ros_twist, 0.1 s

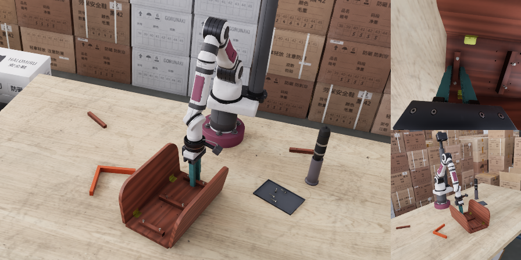R 316 -26 24, 3 9 -100, 96 -29 1, 19. Camera 1606 226 1195, -79 -16 -59, -25 97 7

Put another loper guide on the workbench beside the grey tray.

twist: {linear: {x: -0.010, y: 0.002, z: 0.030}, angular: {x: 0.00, y: 0.00, z: 0.00}}
gripper: {position: 0.019}
